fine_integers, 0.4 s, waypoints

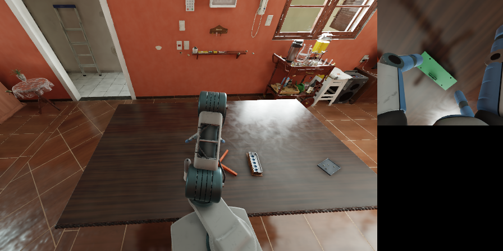R 601 -76 48, 1 0 -100, 98 -18 1, 97, tips 0 -58 158, 124 0 138, 0 58 158, -124 0 138. Base. Head -11 44. Camera 20 148 810, 70 -13 -70, -19 -98 0
60139,-7611,4754,24122,20009,154,9697,0,-5791,15774,12399,0,13817,0,5807,15768,-12407,0,13809,0,0,0,-1870,7714

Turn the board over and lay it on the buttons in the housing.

59732,-7022,1940,24209,19897,161,9730,0,-5807,15775,12413,0,13847,0,5837,15770,-12427,0,13780,0,-1,0,-1870,7714
